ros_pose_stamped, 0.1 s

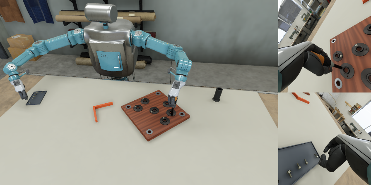R 624 -457 806, 8 7 -99, 74 67 11, 2, tips 18 34 107, 18 59 108, 7 44 74. L 623 526 887, 5 9 -100, -94 35 -2, 19, tips 15 -23 124, 24 -59 126, 5 -54 125. Base. Camera 1351 481 1550, -76 -16 -63, -18 98 -3
right_pose: {position: {x: 0.6238, y: -0.4569, z: 0.8058}, orientation: {x: 0.404, y: 0.913, z: 0.051, w: 0.023}}
right_gripper: {position: 0.0020}
right_thumb: {thumb_x: 0.0178, thumb_y: 0.0344, thumb_z: 0.1066}
right_index: {index_x: 0.0182, index_y: 0.0591, index_z: 0.1080}
right_middle: {middle_x: 0.0067, middle_y: 0.0438, middle_z: 0.0745}
left_pose: {position: {x: 0.6231, y: 0.5258, z: 0.8871}, orientation: {x: -0.572, y: 0.819, z: 0.021, w: 0.044}}
left_gripper: {position: 0.0187}
left_thumb: {thumb_x: 0.0149, thumb_y: -0.0228, thumb_z: 0.1244}
left_index: {index_x: 0.0242, index_y: -0.0587, index_z: 0.1259}
left_middle: {middle_x: 0.0050, middle_y: -0.0544, middle_z: 0.1250}
base: {forward: 0.0000, left: 0.0000, turn_left: 0.000}

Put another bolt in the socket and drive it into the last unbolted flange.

right_pose: {position: {x: 0.6243, y: -0.4566, z: 0.8056}, orientation: {x: 0.404, y: 0.913, z: 0.050, w: 0.023}}
right_thumb: {thumb_x: 0.0170, thumb_y: 0.0350, thumb_z: 0.1065}
right_index: {index_x: 0.0181, index_y: 0.0588, index_z: 0.1077}
right_middle: {middle_x: 0.0066, middle_y: 0.0439, middle_z: 0.0747}
left_pose: {position: {x: 0.6230, y: 0.5258, z: 0.8802}, orientation: {x: -0.571, y: 0.820, z: 0.022, w: 0.042}}
left_gripper: {position: 0.0038}
left_thumb: {thumb_x: 0.0192, thumb_y: -0.0519, thumb_z: 0.1153}
left_index: {index_x: 0.0206, index_y: -0.0421, index_z: 0.1193}
left_middle: {middle_x: 0.0058, middle_y: -0.0437, middle_z: 0.1192}
